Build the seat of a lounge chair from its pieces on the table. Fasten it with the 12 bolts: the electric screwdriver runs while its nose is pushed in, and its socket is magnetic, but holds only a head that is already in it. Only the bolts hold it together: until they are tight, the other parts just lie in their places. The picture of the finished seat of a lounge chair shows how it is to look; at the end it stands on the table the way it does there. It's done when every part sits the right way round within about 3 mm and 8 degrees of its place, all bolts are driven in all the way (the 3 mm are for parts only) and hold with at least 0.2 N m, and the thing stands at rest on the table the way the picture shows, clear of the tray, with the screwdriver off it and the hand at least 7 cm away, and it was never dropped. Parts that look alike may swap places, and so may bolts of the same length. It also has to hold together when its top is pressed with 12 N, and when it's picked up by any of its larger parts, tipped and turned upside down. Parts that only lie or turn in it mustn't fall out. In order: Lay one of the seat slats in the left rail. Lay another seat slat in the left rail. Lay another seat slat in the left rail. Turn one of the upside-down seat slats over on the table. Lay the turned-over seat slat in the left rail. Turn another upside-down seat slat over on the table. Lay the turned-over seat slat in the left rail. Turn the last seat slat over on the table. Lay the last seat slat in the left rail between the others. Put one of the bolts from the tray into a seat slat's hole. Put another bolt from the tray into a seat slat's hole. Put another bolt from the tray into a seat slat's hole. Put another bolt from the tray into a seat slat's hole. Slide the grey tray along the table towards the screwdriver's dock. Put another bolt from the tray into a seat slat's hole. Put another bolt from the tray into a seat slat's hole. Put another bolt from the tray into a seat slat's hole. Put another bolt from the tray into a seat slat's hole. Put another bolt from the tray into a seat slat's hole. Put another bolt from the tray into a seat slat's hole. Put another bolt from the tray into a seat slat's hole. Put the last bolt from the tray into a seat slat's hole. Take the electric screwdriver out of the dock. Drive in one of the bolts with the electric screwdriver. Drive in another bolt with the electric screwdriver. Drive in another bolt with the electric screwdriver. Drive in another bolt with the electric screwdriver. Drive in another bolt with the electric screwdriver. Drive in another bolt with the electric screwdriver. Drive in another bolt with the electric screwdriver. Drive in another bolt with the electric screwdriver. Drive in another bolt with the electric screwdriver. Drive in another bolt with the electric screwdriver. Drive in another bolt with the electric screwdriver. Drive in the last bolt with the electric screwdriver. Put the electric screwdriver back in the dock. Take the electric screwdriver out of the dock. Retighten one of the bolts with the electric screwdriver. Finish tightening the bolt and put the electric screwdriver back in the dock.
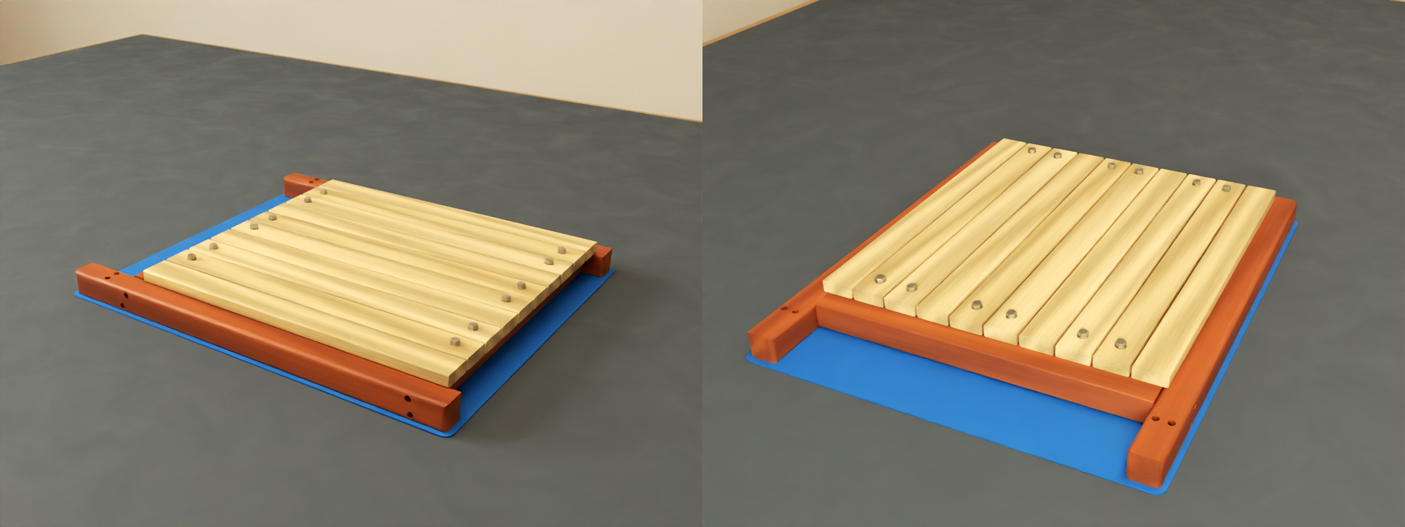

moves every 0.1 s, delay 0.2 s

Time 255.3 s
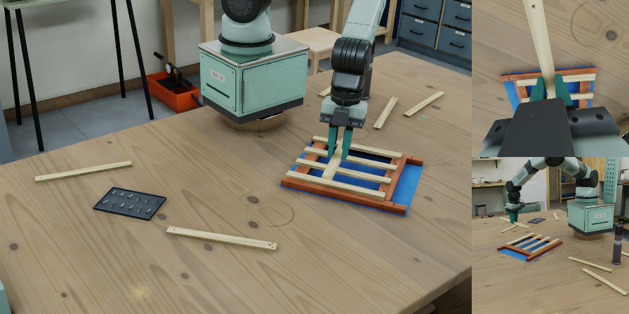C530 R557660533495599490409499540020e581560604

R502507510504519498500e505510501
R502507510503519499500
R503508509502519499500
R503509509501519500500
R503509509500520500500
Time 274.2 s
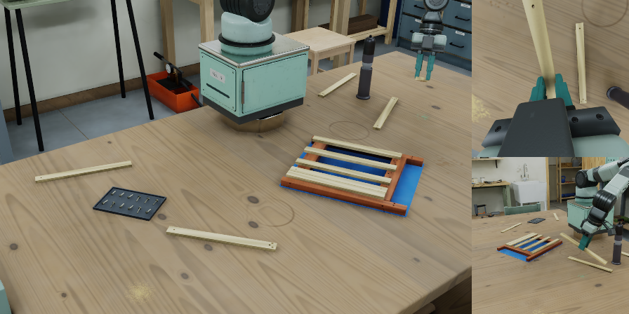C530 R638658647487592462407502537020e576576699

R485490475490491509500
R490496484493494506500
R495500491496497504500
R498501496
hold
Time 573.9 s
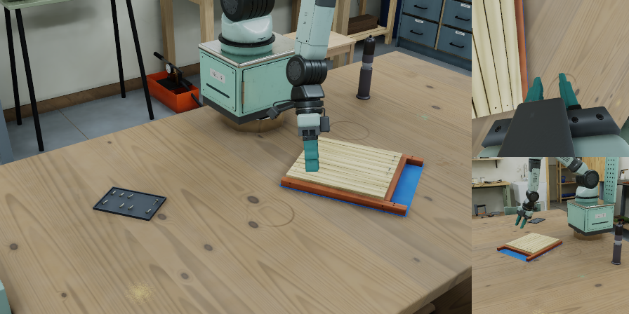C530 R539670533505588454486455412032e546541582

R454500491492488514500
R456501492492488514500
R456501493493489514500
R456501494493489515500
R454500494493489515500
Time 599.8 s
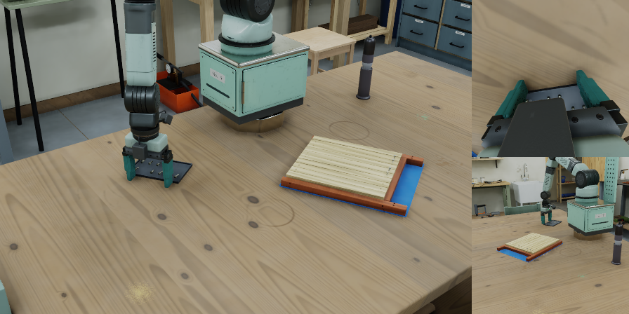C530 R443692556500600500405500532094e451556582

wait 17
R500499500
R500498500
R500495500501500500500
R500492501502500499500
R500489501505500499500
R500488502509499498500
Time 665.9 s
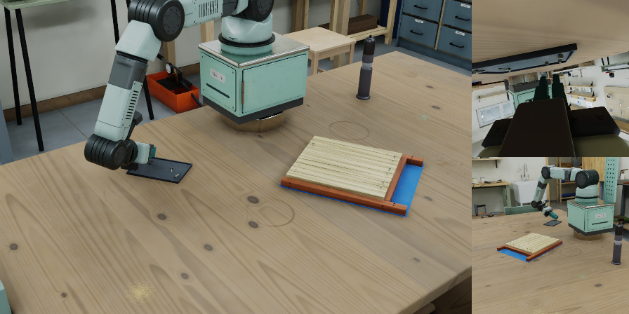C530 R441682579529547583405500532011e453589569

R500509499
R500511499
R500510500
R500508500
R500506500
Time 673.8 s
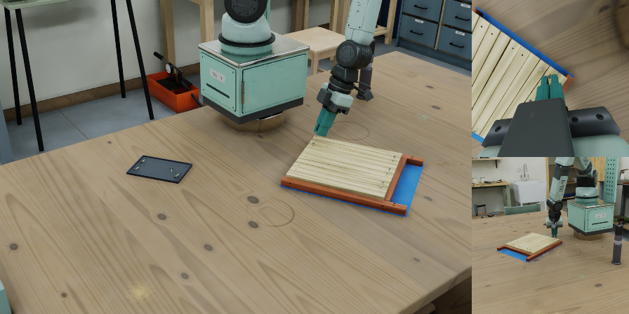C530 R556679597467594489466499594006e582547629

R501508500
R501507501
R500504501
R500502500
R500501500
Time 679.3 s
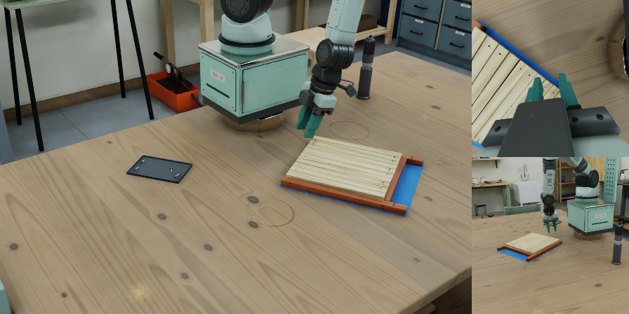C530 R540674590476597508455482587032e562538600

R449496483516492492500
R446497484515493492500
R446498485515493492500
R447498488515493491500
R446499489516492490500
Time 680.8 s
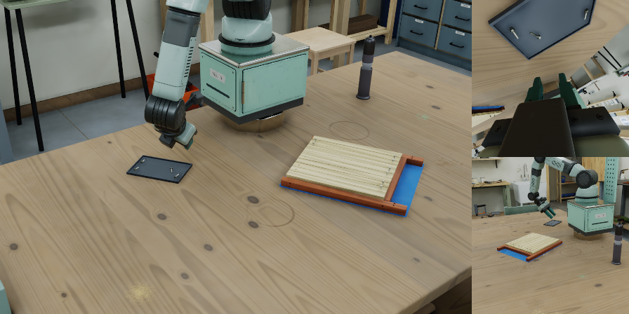C530 R458674577509567573412471537032e476562564

R457512506512496488500
R465513506510496490500
R477512505508497492500
R487511504505498495500
R494509502503499498500
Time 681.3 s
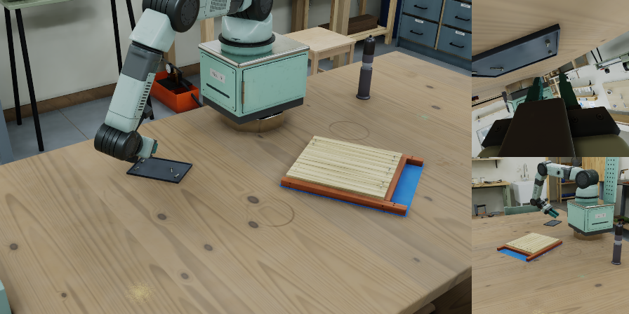C530 R438679580516549586405484527032e461584564

R497506501
R499503500500500500500
hold
hold
hold
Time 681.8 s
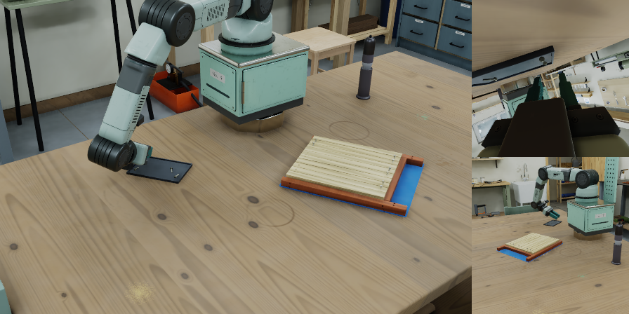C530 R436682580517547587404486526032e459589564

hold
hold
hold
hold
hold
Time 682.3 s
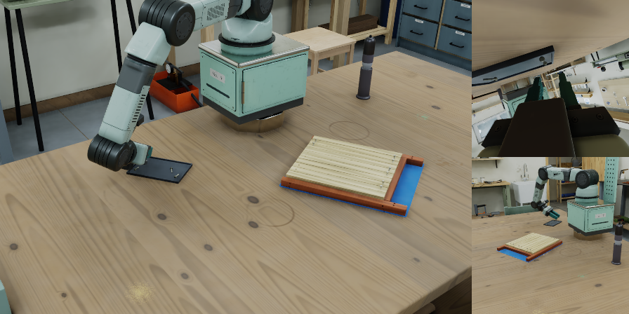C530 R436682580517547587404486526032e459589564

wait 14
R500500500500500500479
hold
hold
hold
hold
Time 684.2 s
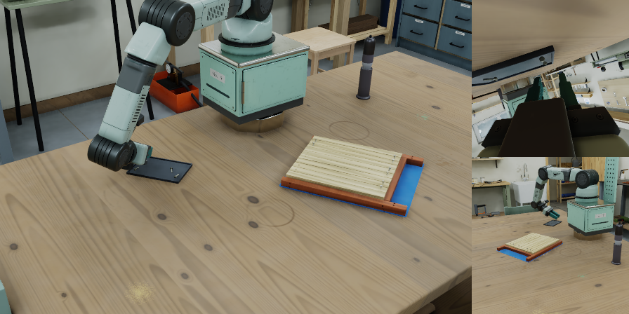C530 R436682580517547587404486526024e459589564

hold
hold
R500502500
R500505500
R501508499
R501510499
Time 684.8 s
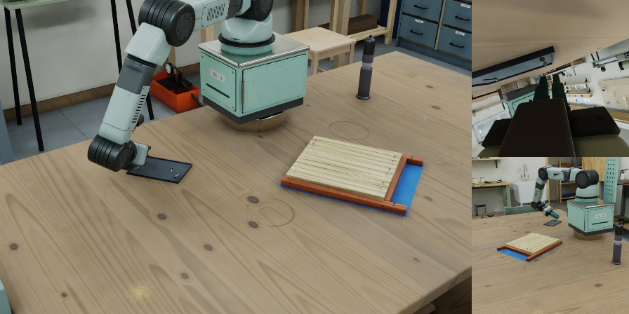C530 R436683580517547587404486526011e459590564

R501510500
R500509500
R500506500
R500504500
hold
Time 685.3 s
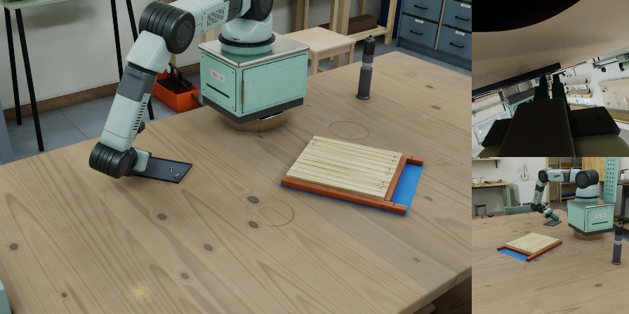C530 R436687580517547587404486526011e459594564

R500501500
R500500500500500500489
hold
hold
hold
hold
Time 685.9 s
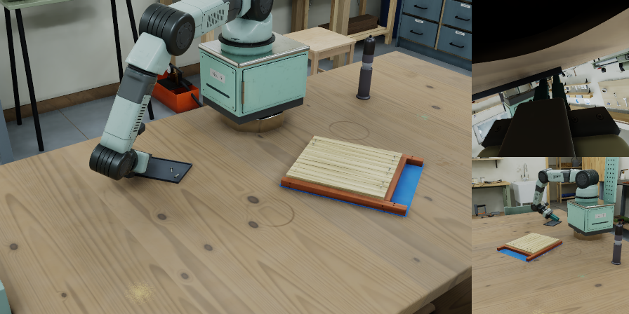C530 R436688580517547587404486526007e459595564

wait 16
R500499500
R500497500
R502493500499500501500
R506489499497501503500
R513486498495501505500
R520484498493502507500
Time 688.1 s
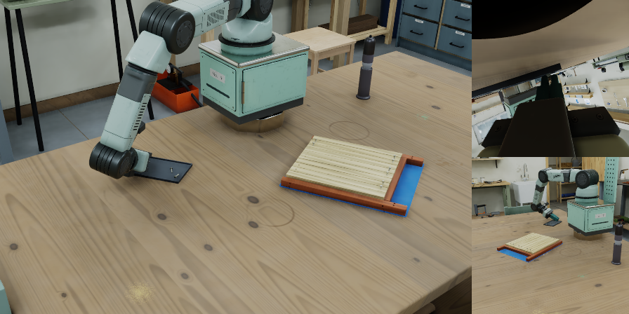C530 R437686580516548586405485526006e460590564

R530484498490503510500
R537485497488504512500
R545488497487505514500e531450502
R548491497486506513500
R549493497486506512500
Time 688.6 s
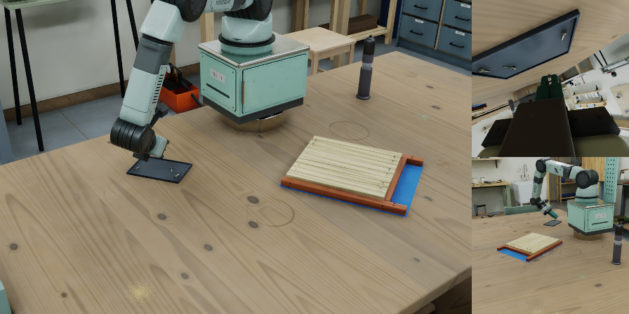C530 R449679579511561578409475533006e469572563

R550493497486506512500
R549494498486506512500
R548495499486507512500
R548495499486507511500
R550495500485507510500
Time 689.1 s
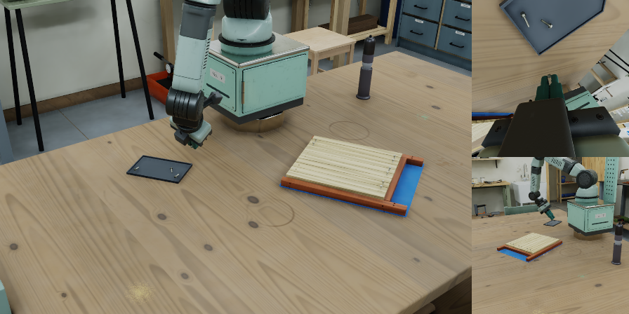C530 R476675577501581558421464551006e493549566

R549496500485507510500
R549496500485508510500
R549496500485508509500
R550497500485508508500
R550499500485508508500
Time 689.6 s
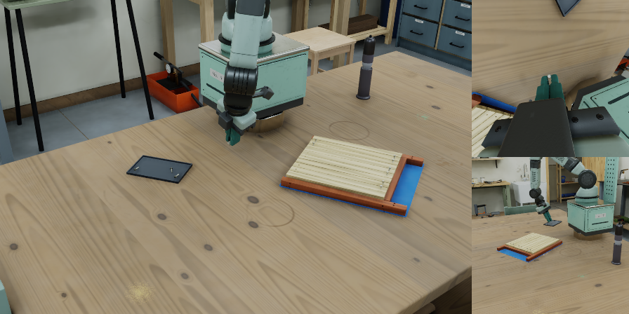C530 R501673577490593536437466570006e519538574

R549500500484508508500
R550500501483508508500
R550501502483508507500
R547502502483508506500
R543504501483508506500
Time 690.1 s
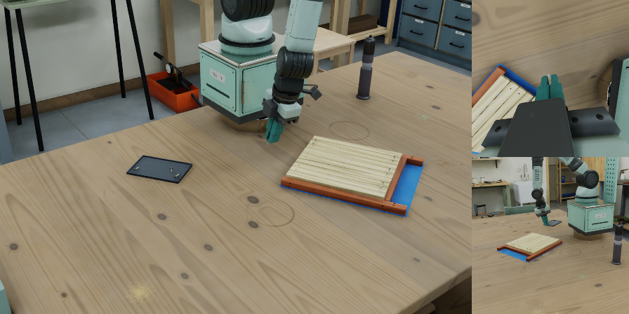C530 R524672576479597513451478584006e545536586

R536508501485507505500
R527510501488505504500
R518511501491504503500
R511510501494503502500
R505508501
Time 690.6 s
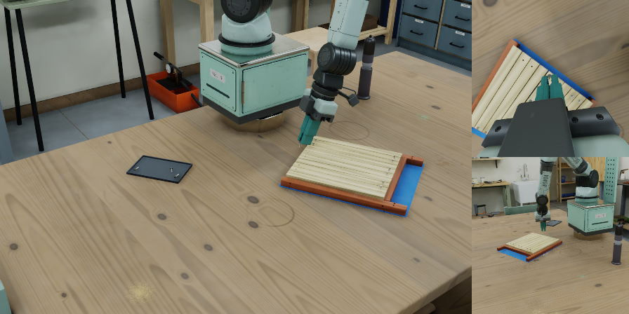C530 R545676577469595489464499593006e576546612

R502506500
hold
R500501500
hold
hold
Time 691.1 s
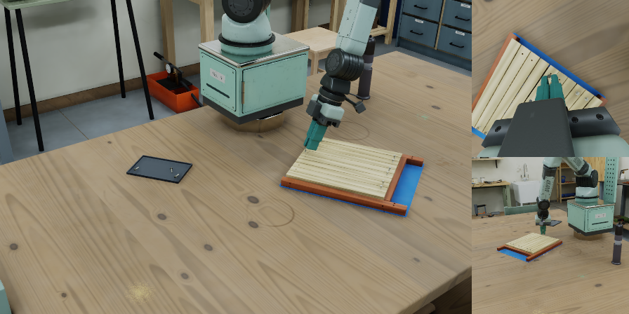C530 R547679577468594486466502594006e579549613

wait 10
R500501500
R500505500
R500508501
R500509501
R500507500
hold
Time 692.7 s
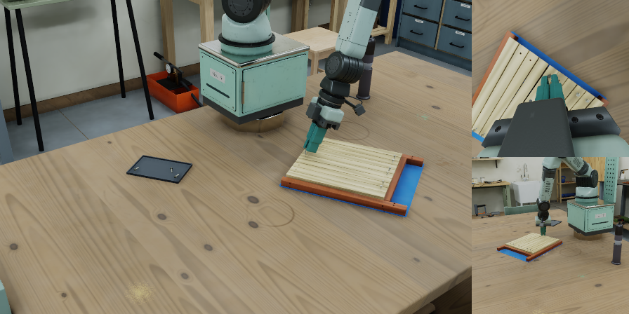C530 R547681577468594486466502594006e579551612

R500502500
hold
R500501500
R499501500
R499502500
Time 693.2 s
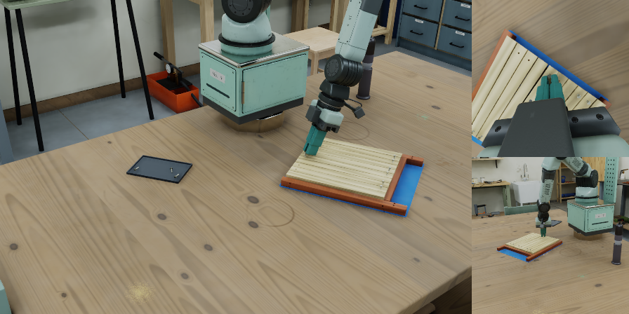C530 R547683577468594486466502594006e580552611

R500502500
hold
R501501500
hold
R500501499
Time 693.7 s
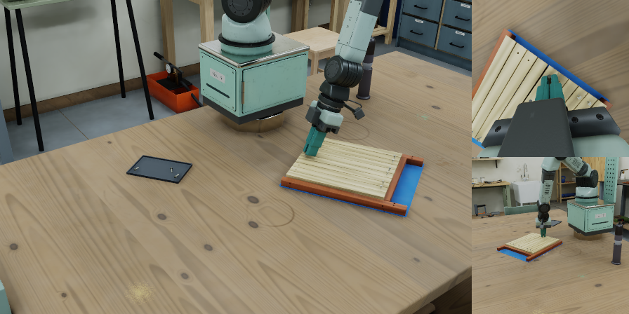C530 R547683577468594487466502594006e580553611

R499501499
hold
hold
hold
hold
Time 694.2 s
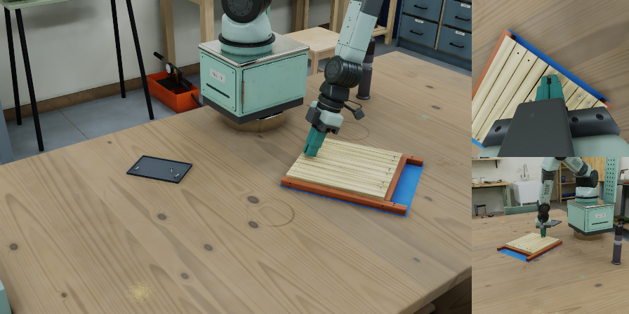C530 R547684577468594487466502594006e580553611

hold
hold
Re503503503
R500501500500500500514
R500501500500500500506
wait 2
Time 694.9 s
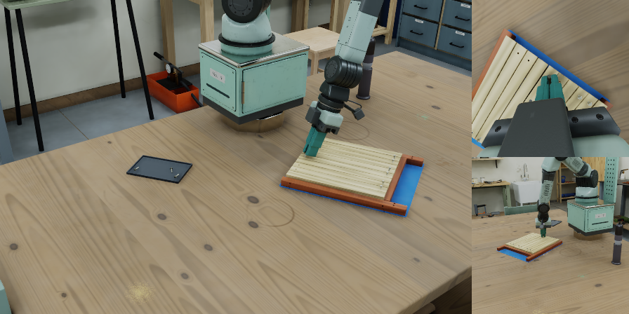C530 R547684577468594487466502594008e580553611

hold
hold
hold
hold
hold
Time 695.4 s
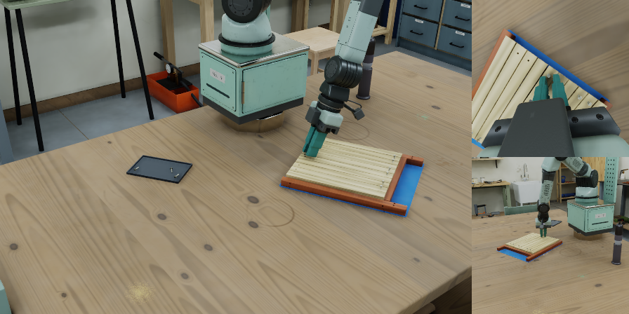C530 R547684577468594487466502594012e580553611

hold
hold
hold
hold
hold
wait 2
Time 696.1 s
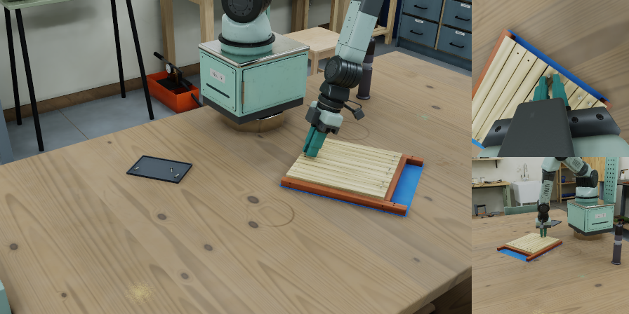C530 R547684577468594487466502594012e580553611

hold
hold
hold
hold
hold
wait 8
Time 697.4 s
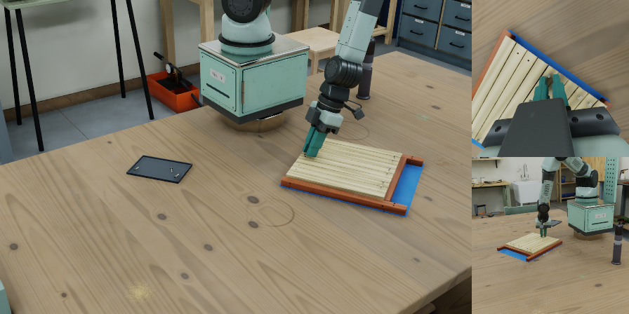C530 R547684577468594487466502594012e580553611

hold
hold
hold
hold
hold
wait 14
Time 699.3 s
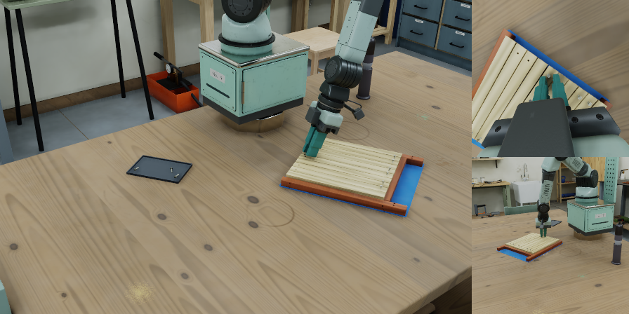C530 R547684577468594487466502594012e580553611

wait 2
R500500499
R500498499
R499494499
R496490500502499499500
R491486500504498498500
R484485500507497497520
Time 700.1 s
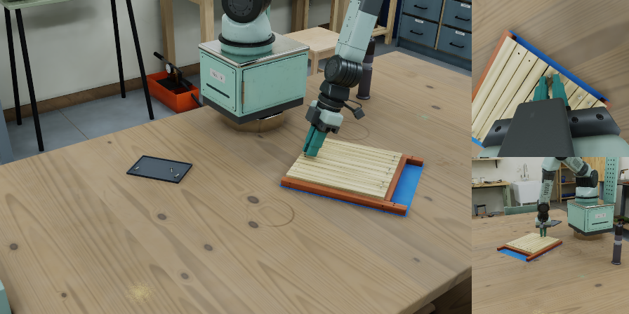C530 R547682577468594487466502594012e579551611

R474486498511496495500
R465488497514495494500
R457490497515494493500
R452493498515493492500
R448495497516493491500
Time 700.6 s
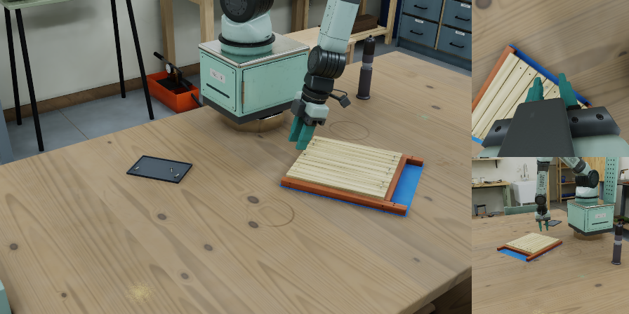C530 R536676576475597499460490591032e562541597

R449497497516494490500
R447498497515494490500
R448498497515494490500
R449499497515493490500
R449500496514493489500
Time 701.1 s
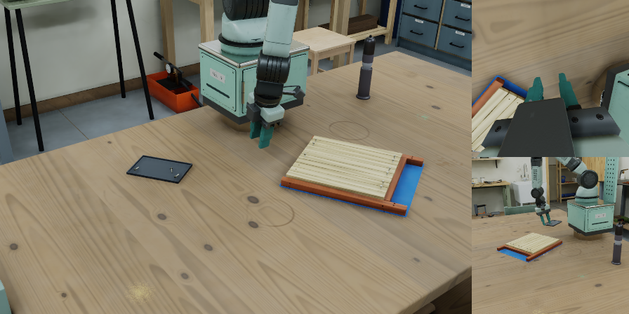C530 R508673575492596526445474579032e519537574

R450500497514494489500
R450500496514494489500
R448501495514494489500
R450502495513495489500
R449503496513495488500
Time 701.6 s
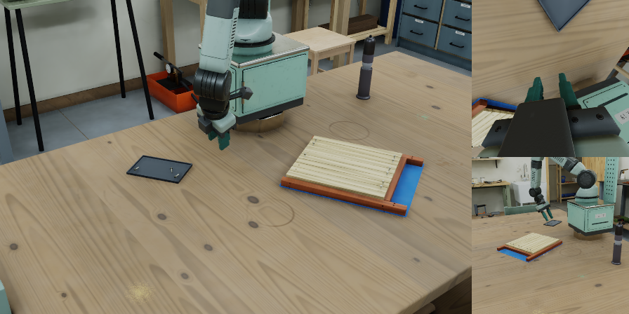C530 R484673574505588547432469566032e496544569

R449503496513495487500
R450504496513495487500
R452506496512495487500
R452508497513495487500
R455509497512496487500
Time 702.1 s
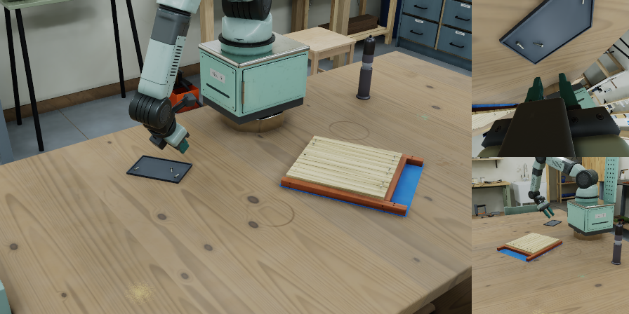C530 R456674572520570568418473551032e470566564

R460510498511497487500
R469511498509497489500
R479512498507498492500
R487511499505498495500
R493508500503499497500
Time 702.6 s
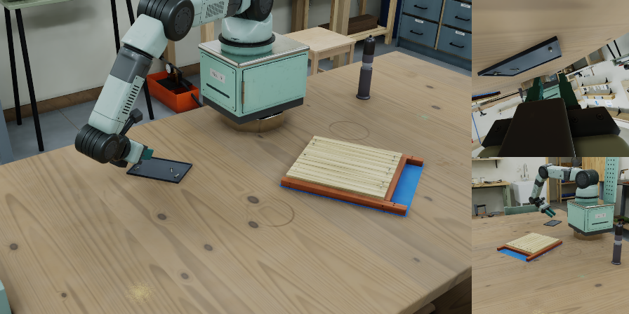C530 R437678571529552580411483542032e458589565

R498506500
hold
hold
R500500499
hold
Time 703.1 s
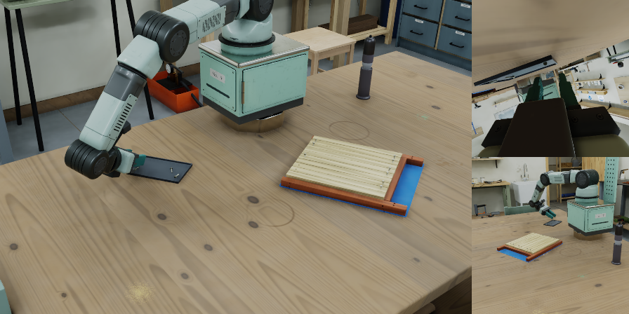C530 R433682571530547583410486540032e456600566

R500500500
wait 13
R500500500500500500479
hold
hold
hold
hold
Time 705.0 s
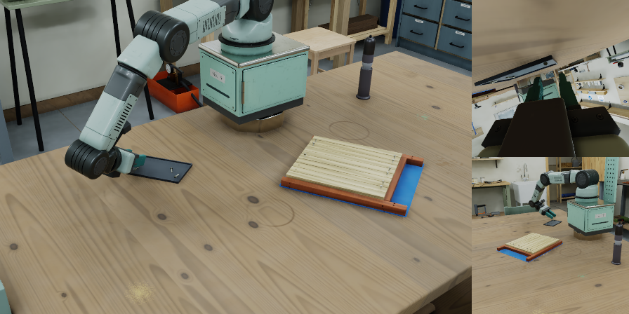C530 R433682570530547583410486540029e456599566

R500502500
R500504500
R500507500
R500509500
R500510500
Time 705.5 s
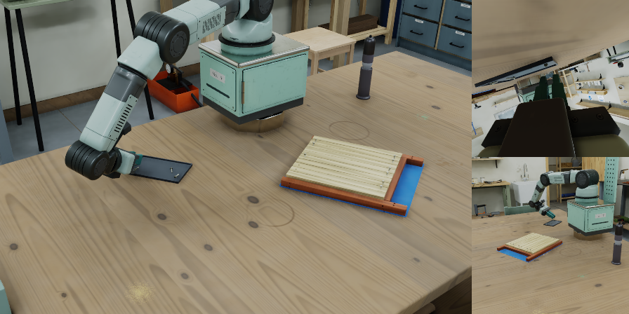C530 R433683570530547583410486540011e456601566

R500509500
R500507499
R500505500
R500503500
hold
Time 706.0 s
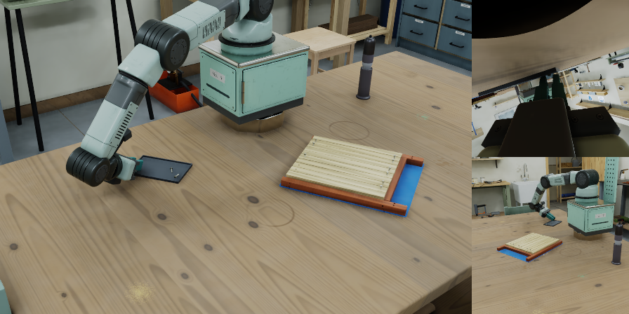C530 R433687570530547583410486540011e455605567

hold
R500501500500500500489
hold
hold
hold
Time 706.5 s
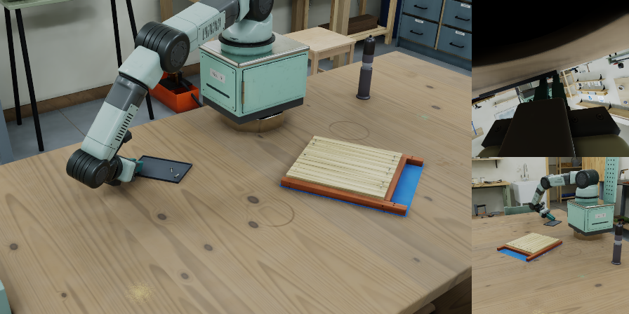C530 R433688570530546583410486540006e455606567

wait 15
R500499500
R500497500
R502493500499500501500
R505490500498500502500
R512486501496501505500
R520484503494502508500
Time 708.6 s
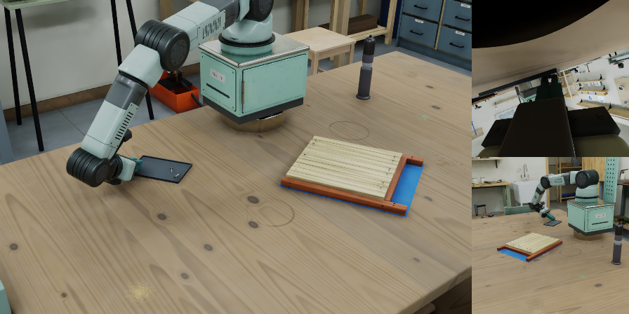C530 R433687570530547583410486541006e456604567

R531484504491502511500
R538486505489503512500
R546488505488504513500
R549490506488504513500
R552492506488505514500
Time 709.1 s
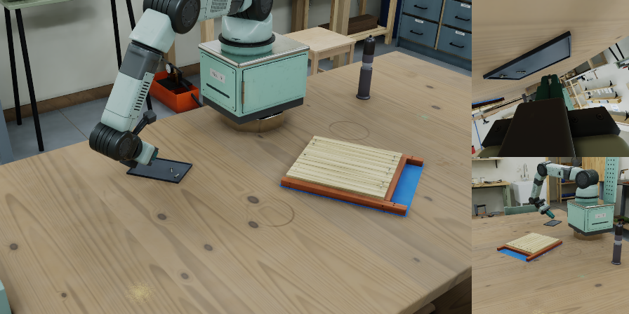C530 R448679572523563574415477546006e467573563

R550493506488505513500
R551493506487505512500
R552493506487505512500
R552494506487506512500
R551495506487506512500
